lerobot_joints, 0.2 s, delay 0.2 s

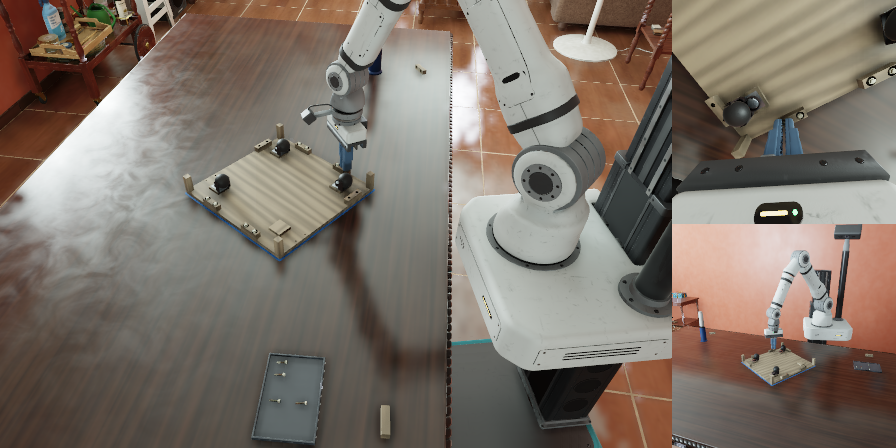R joints 49 34 119 0 27 -67, 362 -342 40, 0 0 -100, 32 -95 0, 4. Torso joints 455. Base. Camera 486 645 776, -7 -73 -68, -99 10 0
{"j1.pos": 48.5, "j2.pos": 33.9, "j3.pos": 119.1, "j4.pos": -0.1, "j5.pos": 27.3, "j6.pos": -67.2, "grip.pos": 4, "t1.pos": 455.0, "forward.pos": 0.0, "left.pos": 0.0, "turn_left.pos": 0.0}

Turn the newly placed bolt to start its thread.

{"j1.pos": 48.5, "j2.pos": 34.2, "j3.pos": 119.1, "j4.pos": -0.1, "j5.pos": 27.0, "j6.pos": -67.1, "grip.pos": 3, "t1.pos": 455.0, "forward.pos": 0.0, "left.pos": 0.0, "turn_left.pos": 0.0}
